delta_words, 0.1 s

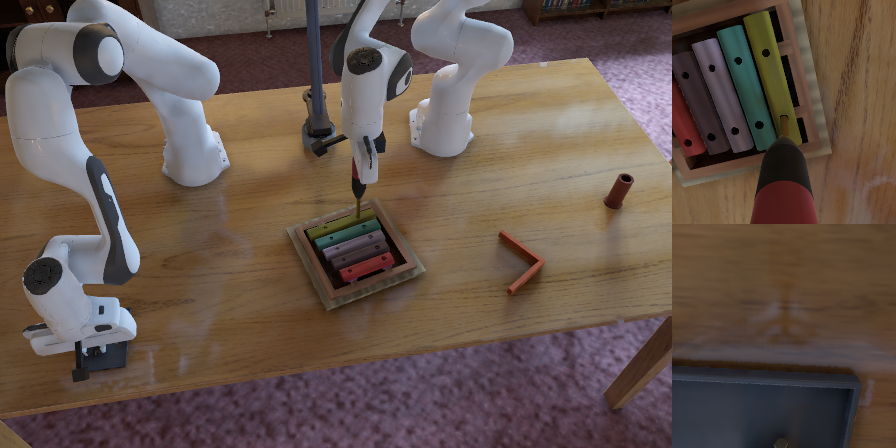R -523 1122 584, 0 100 0, -98 0 -21, 12. L 56 914 939, 1 100 1, -16 -1 99, 35. Camera 1137, 0 77 64, 100 0 0

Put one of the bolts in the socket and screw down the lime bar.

R right 0 close 12 L down 2 tipaway 0 close 10
